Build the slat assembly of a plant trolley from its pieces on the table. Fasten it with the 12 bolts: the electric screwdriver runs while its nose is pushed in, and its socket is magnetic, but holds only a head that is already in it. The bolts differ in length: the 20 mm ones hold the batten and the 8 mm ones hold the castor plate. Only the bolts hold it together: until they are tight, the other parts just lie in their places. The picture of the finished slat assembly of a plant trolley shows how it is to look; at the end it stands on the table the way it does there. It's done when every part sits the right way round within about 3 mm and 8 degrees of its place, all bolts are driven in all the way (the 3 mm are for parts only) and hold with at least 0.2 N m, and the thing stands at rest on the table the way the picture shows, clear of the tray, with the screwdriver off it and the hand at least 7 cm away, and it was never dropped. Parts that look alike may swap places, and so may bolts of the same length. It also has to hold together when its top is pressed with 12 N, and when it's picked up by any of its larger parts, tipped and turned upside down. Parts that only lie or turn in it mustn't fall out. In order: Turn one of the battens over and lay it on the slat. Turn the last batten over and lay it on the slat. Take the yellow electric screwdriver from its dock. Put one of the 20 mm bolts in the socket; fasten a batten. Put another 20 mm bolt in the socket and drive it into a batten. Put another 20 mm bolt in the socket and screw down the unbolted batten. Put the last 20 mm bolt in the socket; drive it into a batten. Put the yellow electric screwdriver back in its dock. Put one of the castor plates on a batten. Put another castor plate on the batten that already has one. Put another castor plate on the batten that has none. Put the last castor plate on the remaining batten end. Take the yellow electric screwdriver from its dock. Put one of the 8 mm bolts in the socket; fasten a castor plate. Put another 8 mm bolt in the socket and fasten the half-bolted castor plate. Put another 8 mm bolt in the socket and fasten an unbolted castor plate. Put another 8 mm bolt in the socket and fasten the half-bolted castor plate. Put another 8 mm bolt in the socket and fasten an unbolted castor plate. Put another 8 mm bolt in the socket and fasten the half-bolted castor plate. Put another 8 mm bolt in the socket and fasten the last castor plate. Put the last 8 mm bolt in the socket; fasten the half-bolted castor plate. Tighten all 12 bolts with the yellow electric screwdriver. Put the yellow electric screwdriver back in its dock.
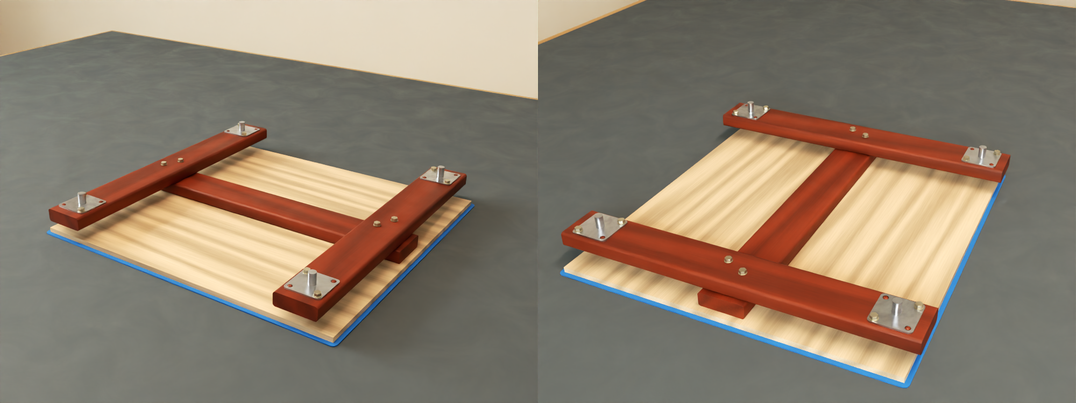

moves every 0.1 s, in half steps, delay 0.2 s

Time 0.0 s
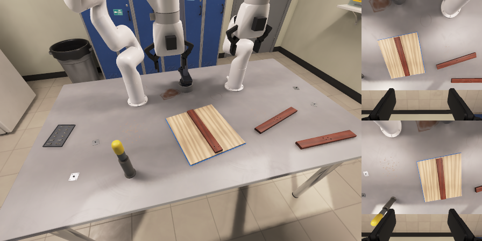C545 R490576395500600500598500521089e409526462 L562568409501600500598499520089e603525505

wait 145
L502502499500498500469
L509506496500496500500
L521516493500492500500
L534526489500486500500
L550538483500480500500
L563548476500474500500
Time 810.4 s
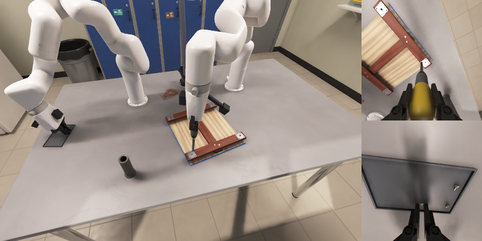C545 R349659393524597502490500599008e409533428 L512611356499600499473499404034e565544449

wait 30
R500502500
hold
hold
hold
R500504500500500500495
hold
hold
hold
hold
hold
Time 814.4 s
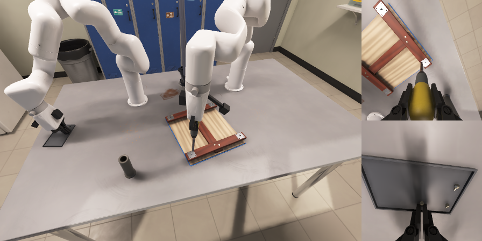C545 R349659393524597502490500599003e409533428 L512611356499600499473499404034e565544449

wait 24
R500502500
R500500500 L500500500
R500494500 L500502500
R500486500
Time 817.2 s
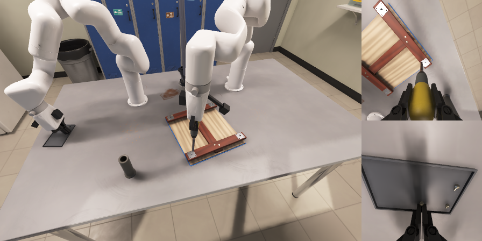C545 R349659393524597502490500599002e409533428 L512611356499600499473499404034e565544449

R501476498 L499502502
R506468500500496500500
R513462497499488498500 L498500501
R526462495495478496500
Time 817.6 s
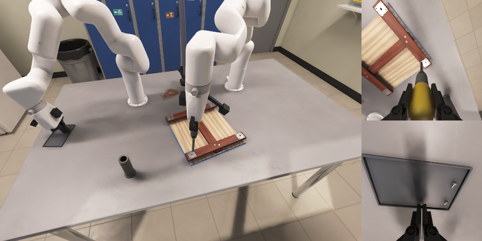C545 R349656392524597502490501599002e410532430 L512611356499600499473499404034e565544450

R542464491493468496500 L500500500
R553476488491456493500 L501500498
R562484486490448491500 L502500499500500500500
R572490489488444491500
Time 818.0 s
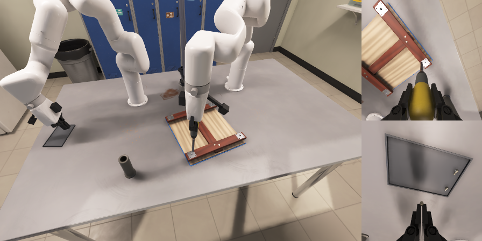C545 R355648391526597502474504597002e414528437 L512611356500600499473499404034e565544450

R575490485484442491500 L502500501
R575492485484442489500 L501502502
R573492485484444489500
R571492484482444489500
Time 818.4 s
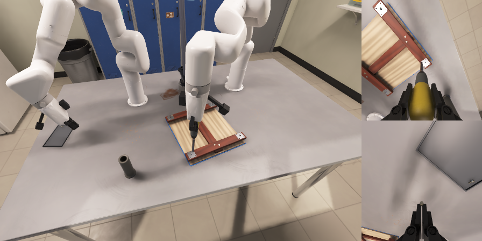C545 R370645388530595505438516577002e418526443 L512611356499600499472499404034e565544449

R568492486482444489500 L500504500
R568492486482444489500 L500510500e491504502
R573492483482442489500 L500516500
R571494484483444487500 L499518502
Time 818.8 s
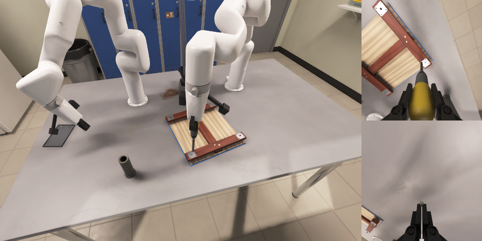C545 R386644385535594507414529541002e421524447 L512611356499600499473499404034e565544450

R573490483479444486500 L501518502
R573490485478446488500
R575490485478446488500
R575490485478446488500
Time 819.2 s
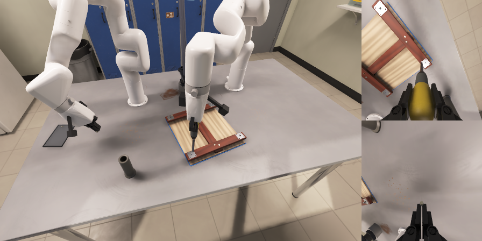C545 R402642382540591509408540497002e424524450 L512612356499600499472499404034e564544450

R571490484477446485500 L500516500
R573494483477446485500
R572494480475446485500
R571494482475448485500 L501516502
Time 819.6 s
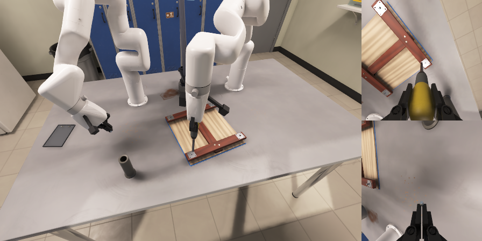C545 R418639379544589512423544454002e426523452 L512613356499600499473499404034e564544450

R571492484475448485500
R571492484475448487500
R568490486473448486500
R573490485471448484500
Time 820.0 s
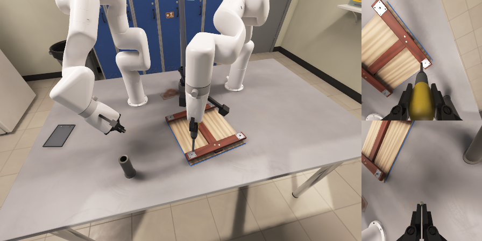C545 R434638375548587514454538420002e427524451 L512613356499600499473499404034e564544450

R573490485471450484500 L501516502
R573490485471450484500
R566490487473454484500
R565492489477460487500
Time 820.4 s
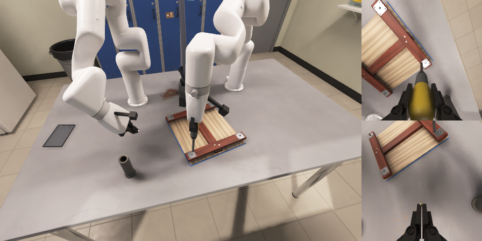C545 R449636372552584516493522403002e429524449 L512613356499600499473499404034e564544450

R560492492482470491500
R550494499488480492500
R537494502493488494500
R526498505497494497500
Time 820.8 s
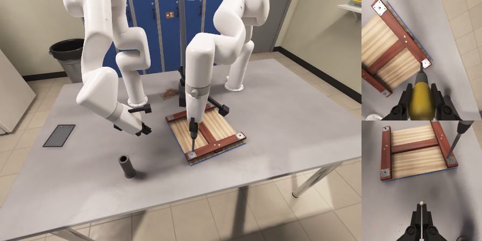C545 R463634370554582517524504403002e431524447 L512613356499600499473499404034e564544450

R517498505
R507500504
R504500501
L502514501
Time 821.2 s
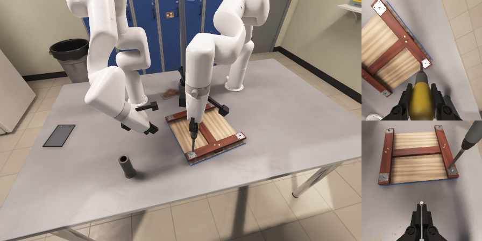C545 R470633371555581518530500405002e432524448 L512613356499600499473499404034e564544450

hold
hold
L501514502
hold
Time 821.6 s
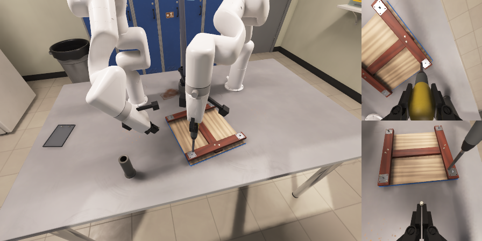C545 R470633371556581518530500405002e432524448 L512613356499600499474499404034e564544450

hold
hold
hold
hold
